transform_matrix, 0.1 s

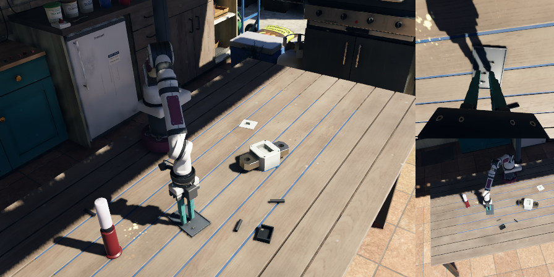R 364 -293 26, 0 0 -100, 21 98 0, 19. Camera 943 -900 860, -52 65 -56, 80 60 -4
matrix: -0.978 0.206 0.003 0.364 0.206 0.978 -0.001 -0.293 -0.003 -0.001 -1.000 0.026; gripper: 0.019

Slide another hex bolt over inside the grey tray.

matrix: -0.942 0.336 0.002 0.353 0.336 0.942 -0.001 -0.283 -0.002 0.000 -1.000 0.027
